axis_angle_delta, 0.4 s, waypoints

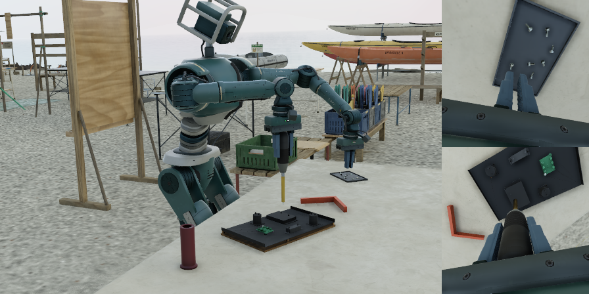R 460 -341 997, 0 0 -100, -59 -81 0, 36. L 508 334 806, -5 1 -100, -65 -76 2, 9. Base. Camera 1062 -1982 1379, -44 88 -20, 90 44 -3

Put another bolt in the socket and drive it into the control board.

right position: -0.1 -11.5 -0.9; rotation: -0.03 -0.01 -1.00 14.4; gripper: 0.0
left position: 0.1 0.9 -1.0; rotation: 0.90 0.03 0.44 2.0; gripper: 0.9
base: 0.0 0.0 0.0
